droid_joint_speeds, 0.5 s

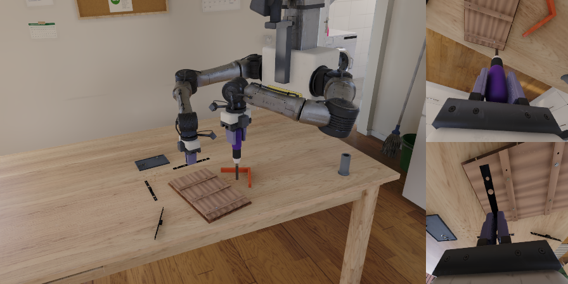R joints 87 18 -101 81 90 -78 -109, 576 -52 108, 0 0 -100, 14 99 0, 7. L joints 90 39 -77 100 93 -102 -28, 530 185 277, 0 -1 -100, -100 -2 0, 34. Torso joints 436. Base. Camera 1201 984 763, -52 -73 -43, -80 60 -4

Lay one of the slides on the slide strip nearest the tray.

[-0.12, -0.20, 0.00, -0.24, -0.05, 0.05, -0.19, 1.00, 0.00, 0.00, 0.00, 0.00, 0.00, 0.00, 0.00, 0.98, 0.000, 0.000, 0.000, 0.000]
